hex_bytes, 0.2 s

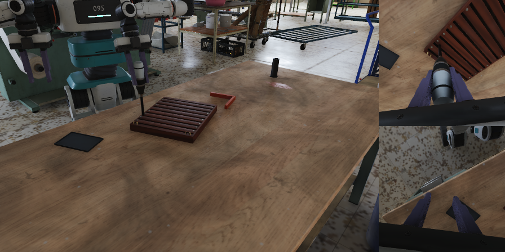R -562 351 1030, 0 100 0, 99 0 16, 51. L -188 365 1049, 18 94 -29, 87 -1 50, 37. Base. Camera 559, 0 47 88, 100 0 0

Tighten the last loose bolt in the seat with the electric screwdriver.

80080080080080080099082B7E581C81580B7F8FF0800800800
